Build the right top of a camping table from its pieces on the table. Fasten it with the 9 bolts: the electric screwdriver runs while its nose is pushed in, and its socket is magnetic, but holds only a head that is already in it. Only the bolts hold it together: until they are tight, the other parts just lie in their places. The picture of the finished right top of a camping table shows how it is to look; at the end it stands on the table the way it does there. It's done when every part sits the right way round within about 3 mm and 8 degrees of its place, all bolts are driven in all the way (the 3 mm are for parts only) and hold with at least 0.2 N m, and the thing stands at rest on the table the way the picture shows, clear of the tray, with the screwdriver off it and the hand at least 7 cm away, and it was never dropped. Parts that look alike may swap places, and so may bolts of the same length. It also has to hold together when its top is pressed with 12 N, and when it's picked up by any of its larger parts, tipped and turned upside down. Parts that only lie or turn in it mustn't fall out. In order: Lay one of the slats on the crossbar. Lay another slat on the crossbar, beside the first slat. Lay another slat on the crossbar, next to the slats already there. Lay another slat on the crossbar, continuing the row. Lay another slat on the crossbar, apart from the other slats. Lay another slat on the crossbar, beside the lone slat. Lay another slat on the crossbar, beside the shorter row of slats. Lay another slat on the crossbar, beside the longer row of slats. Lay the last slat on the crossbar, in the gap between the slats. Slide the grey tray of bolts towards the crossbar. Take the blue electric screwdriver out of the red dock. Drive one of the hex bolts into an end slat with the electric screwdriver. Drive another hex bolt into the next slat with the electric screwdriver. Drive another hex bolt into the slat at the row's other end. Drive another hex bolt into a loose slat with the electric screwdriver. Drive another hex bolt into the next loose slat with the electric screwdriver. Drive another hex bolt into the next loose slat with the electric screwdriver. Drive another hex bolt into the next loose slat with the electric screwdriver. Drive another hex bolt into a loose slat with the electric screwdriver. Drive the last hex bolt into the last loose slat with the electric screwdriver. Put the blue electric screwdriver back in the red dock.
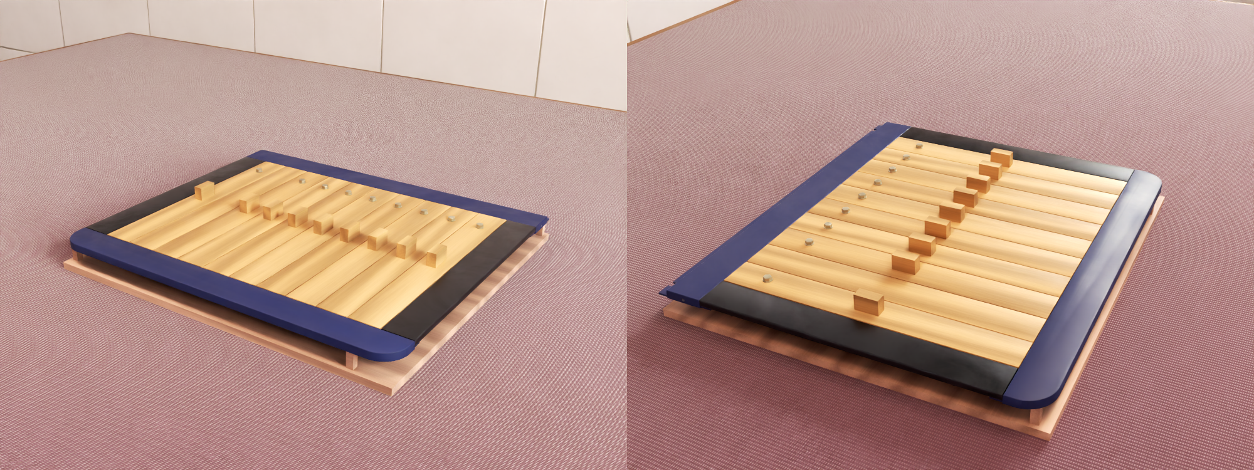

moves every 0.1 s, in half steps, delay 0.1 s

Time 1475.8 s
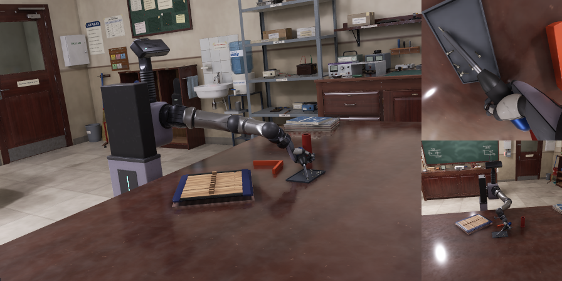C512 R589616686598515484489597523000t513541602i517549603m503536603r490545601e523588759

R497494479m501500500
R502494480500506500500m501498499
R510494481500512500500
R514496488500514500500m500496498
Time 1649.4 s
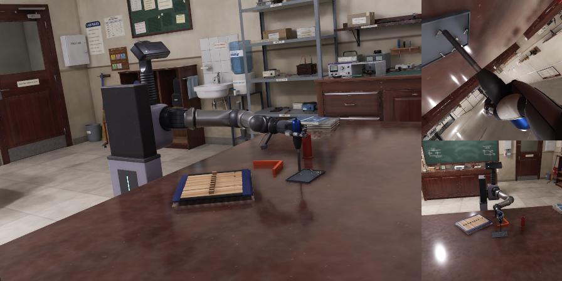C512 R577589663536512408592510537000t513541602i518548603m503536603r490542600e525582765

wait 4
Rr500499500
hold
hold
Rr500499499
Rm501500500
Rr500499499
Rm500499500
Rm500497498
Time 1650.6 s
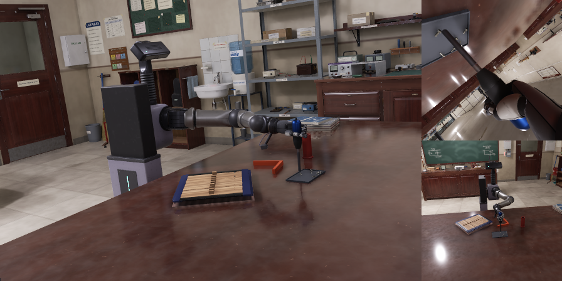C512 R577589663536512408592510537000t513541602i518548603m504536603r490541599e525582765

hold
Rm500499500
Rm500501501
hold
Rm501500500
Rm501498499
hold
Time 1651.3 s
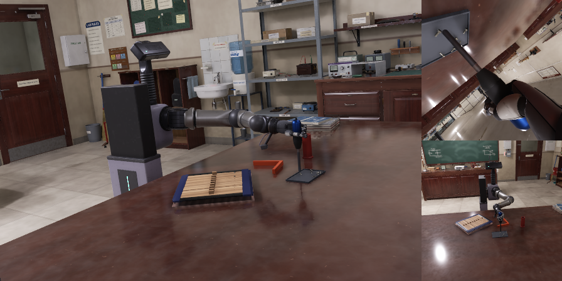C512 R577589663536512408592510537000t513541602i518548603m503536603r490541599e525582765

Rm500496498
hold
Rm500497498
Rm500501501
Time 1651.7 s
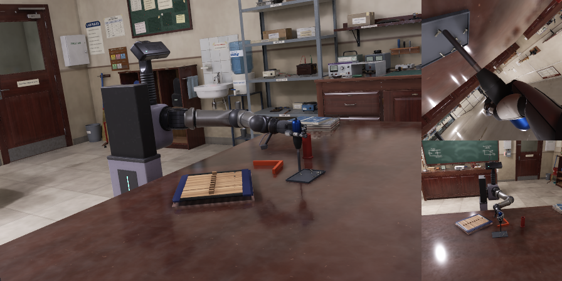C512 R577589663536512408592510537000t513541602i518548603m503535603r490541599e525582765

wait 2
Rm501499500
Rm501498499
hold
Rm500496497
hold
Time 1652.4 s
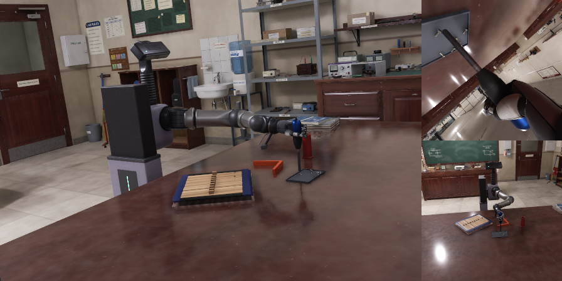C512 R577589663536512408592510537000t513541602i518548603m504536604r490541599e525582765

Rm500497498
Rm500501501
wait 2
Rm501499500
Rm501498499
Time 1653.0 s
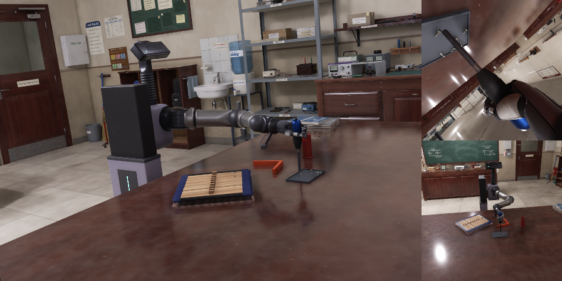C512 R577589663536512408592510537000t513541602i518548603m503536604r490541599e525582765

hold
Rm500496497
hold
Rm500498499
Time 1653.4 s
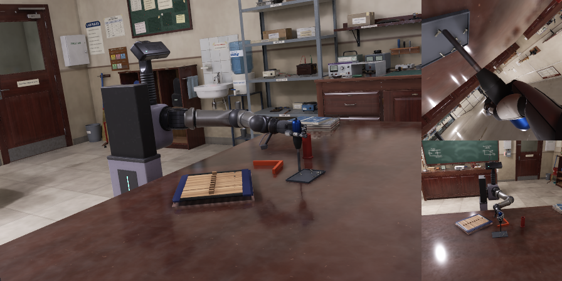C512 R577589663536512408592510537000t513541602i518548603m503536603r490541599e525582765

Rm501501501
Rr501499499
Rm501499500
Rm500496498
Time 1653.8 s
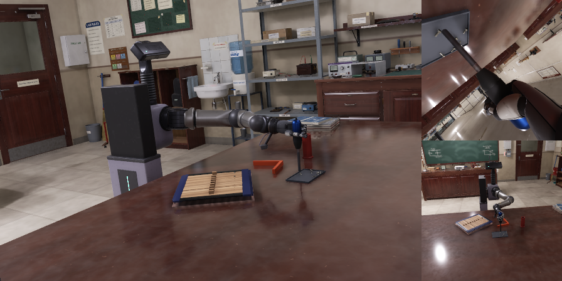C512 R577589663536512408592510537000t513541602i518548603m504537604r490541599e525582765

Rm500495497r500501501
Rm500496498
Rm501499499r499504502
Rr499502501
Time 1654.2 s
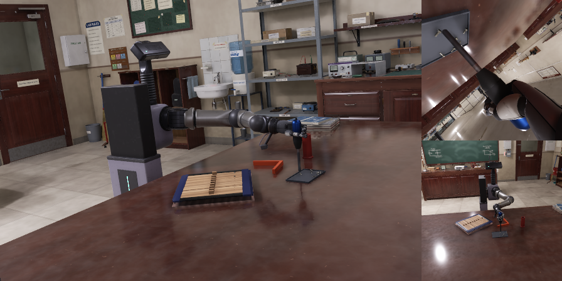C512 R577589663536512408592510537000t513541602i518548603m503535603r490541600e525582765

Rm501500500r500502501
Rm500497498
Ri500493497m500496497r500499500
Rm500497498
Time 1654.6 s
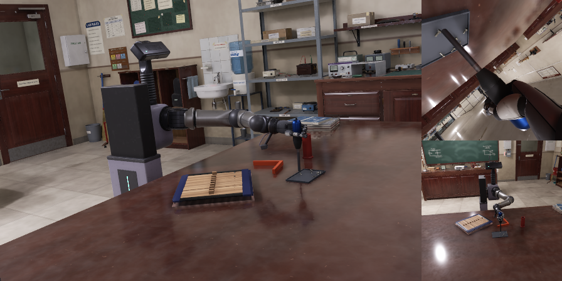C512 R577589663536512408592510537000t513541602i518548603m503536603r490544601e525582765

Rm500500501r499500500
Rm500501502
Rm501500501
Rm501498499r501499500
Rm501497498
Ri499494498m500496497
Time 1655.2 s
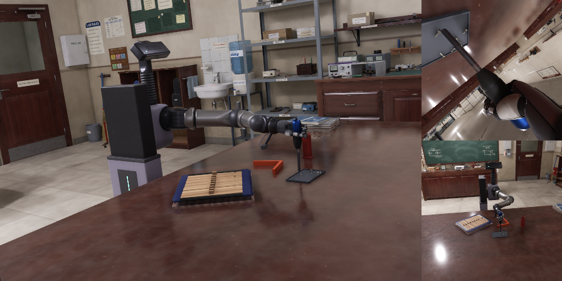C512 R577589663536512408592510537000t513541602i518548603m504537604r489544601e525582765

hold
Rm500497498
Rm501501501
hold
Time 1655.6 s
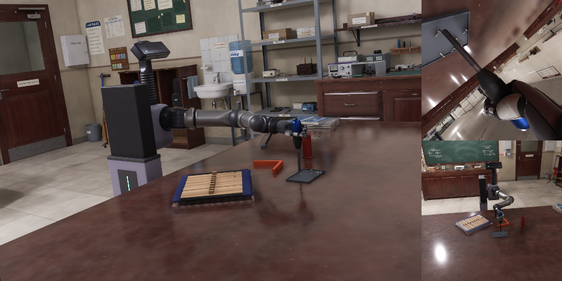C512 R577589663536512408592510537000t513541602i518548603m503535603r490543601e525582765

Ri499493497m501500500
Rm500496498
Rm500495497
Rm500497499
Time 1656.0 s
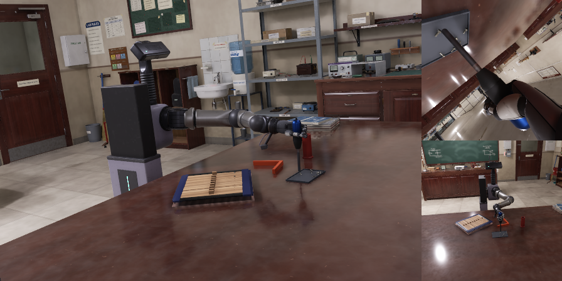C512 R577589663536512408592510537000t513541602i518548603m504537603r490543601e525582765

Rm501500501
Rm501500500
Rm501499499
Ri500493498m500496497
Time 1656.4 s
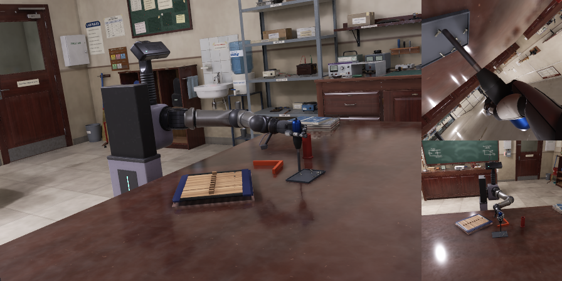C512 R577589663536512408592510537000t513541602i518548603m504537604r490543601e525582765

Rm500495497
Rm500497498
Rm500501501
Rm500500501r500499499
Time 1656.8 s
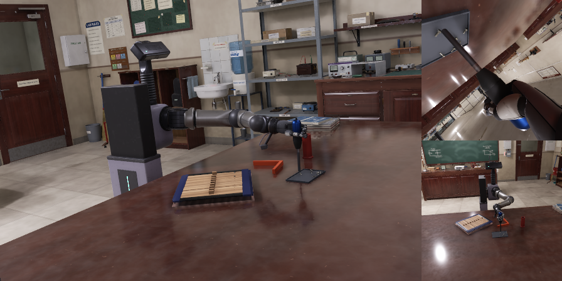C512 R577589663536512408592510537000t513541602i519548603m503536603r490543601e525582765

Ri499494498
Rm501498499
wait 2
R493498500m500496498
R484500493
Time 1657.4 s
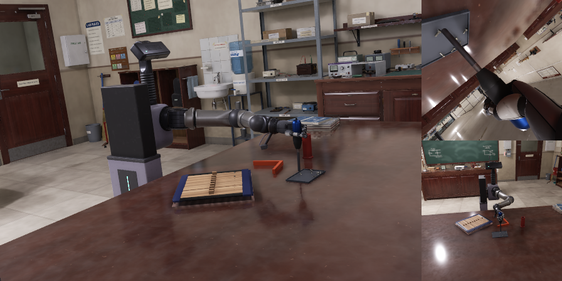C512 R577589663536512408592510537000t514541602i518548603m504536604r490542600e525582765

R479504487m500497498
R481508488500498500500m501500500
R489510493m501501500
R499510498m501500500
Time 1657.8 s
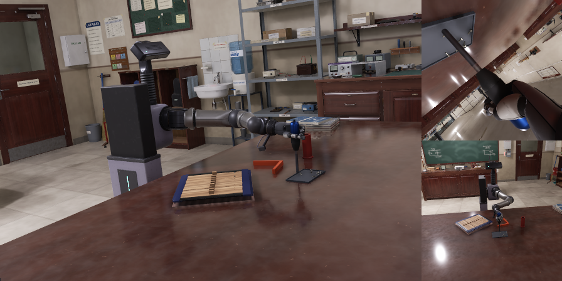C512 R574590661537511408592510538000t513541602i518548603m504536603r490542600e525582764

R506508503m500496498
R512504505
R515500505m500497498
R515498505m501501501
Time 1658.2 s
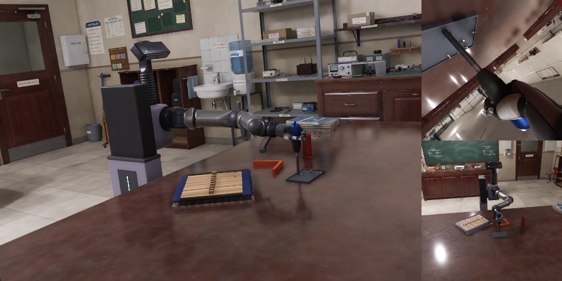C512 R575592661537511408592510538000t513541602i518548603m503536603r490542600e525582763

R512496505r500501501
R510496506m501500500
R506494503m500496498
R502488503r500499500
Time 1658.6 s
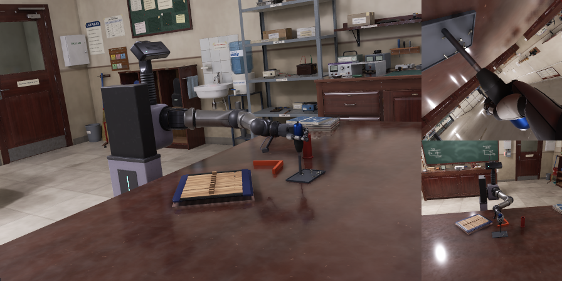C512 R578592661537511408592510538000t514541602i518548603m504537604r490543601e525582763

R500482504m500497498
R504478507t500509496m501500500r499500500
R506478510m501501501
Rr500499500
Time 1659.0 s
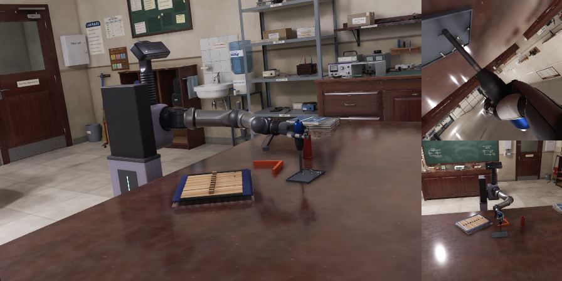C512 R578590662537511408592510538000t513541602i518548603m503536603r490543601e525582764

Rt500508497m500497498
R499494503m500495497
Rm500496498r501498499
Rm501500500
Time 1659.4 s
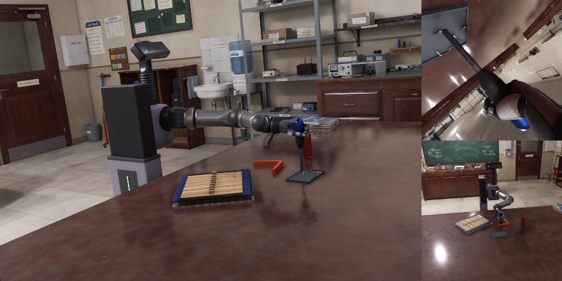C512 R579589662537511408592510538000t513541602i518548603m503535603r490542601e525582764

Rm500502501
Rm500501501
Rm500497499r499500500
hold
Rm501498499
Rm501500500r500499500
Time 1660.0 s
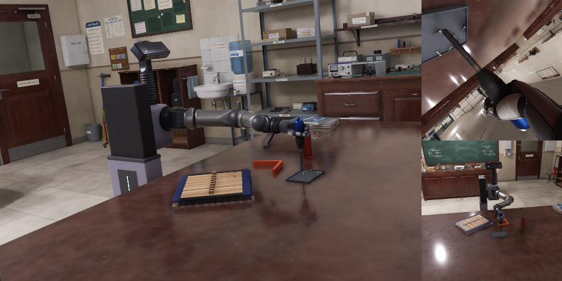C512 R579589662537511408592510538000t513541602i518548603m503536604r490541600e525582764

hold
Rm500497498
Rr501498499
hold
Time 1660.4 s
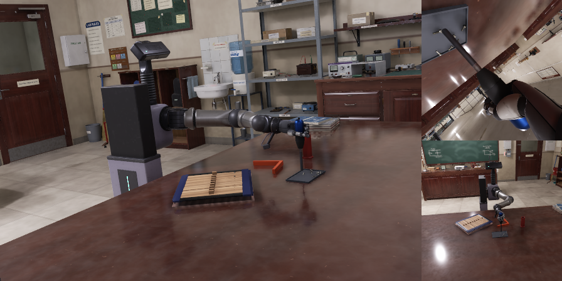C512 R579589662537511408592510538000t514541602i518549603m504537604r490541601e525582764

Rm501500500
Rm500501501
hold
Rm500498499
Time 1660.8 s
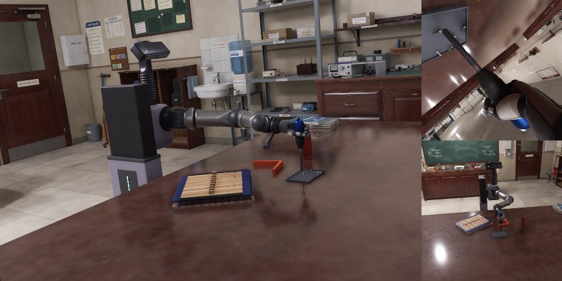C512 R579589662537511408592510538000t513541602i518549603m504537604r490540600e525582764

hold
hold
Rm501499500
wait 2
Rm500497498
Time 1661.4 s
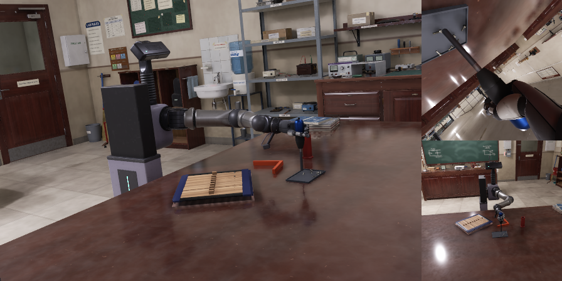C512 R579589662537511408592510538000t514541602i518549603m504537604r490540600e525582764

Rm500496497
hold
Rt499509496m500499500
Rm500501501
hold
Rt500508497m501499500
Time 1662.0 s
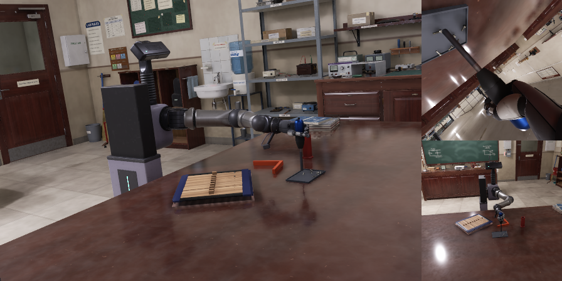C512 R579589662537511408592510538000t513541602i518549603m503537604r490540600e525582764

Rm501498499
hold
Rm500497498
Rm500496498
Rm500497498r500499499
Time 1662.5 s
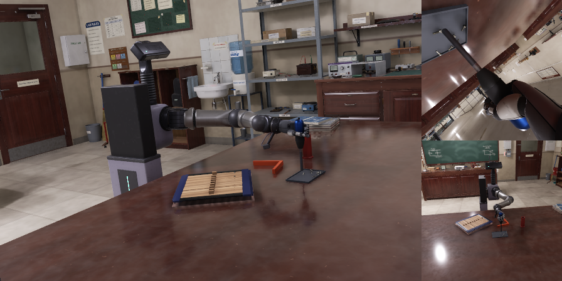C512 R579589662537511408592510538000t514541602i518549603m504536604r490540600e525582764

Rm500499499
Rm501500500
hold
hold
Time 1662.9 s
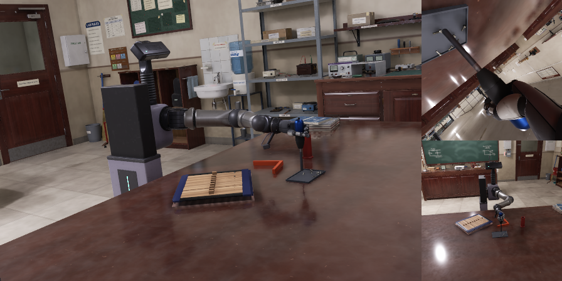C512 R579589662537511408592510538000t513541602i518549603m504536603r490539599e525582764

Rm500496498
hold
hold
Rm501500500
